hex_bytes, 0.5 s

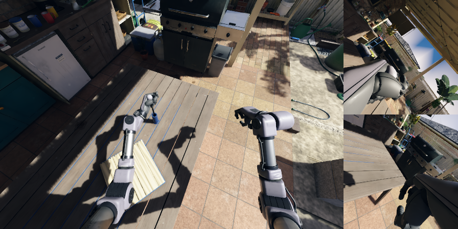R 384 625 321, 0 100 0, -18 0 98, 5, tips 15 32 108, 22 61 109, 5 44 74, -11 41 66, -27 37 59. L -65 564 450, 93 -11 34, 35 7 -93, 0, tips 35 -63 103, 21 -37 69, 5 -36 68, -11 -33 62, -26 -33 57. Base. Head 0 60. Camera 1613, 0 87 50, 100 0 0

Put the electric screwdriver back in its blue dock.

800800800800800800F1C8008008008008008008008008008008008008008008005B48577C1800800800FFF800800800800800800800800800800800800800800800800800800800800
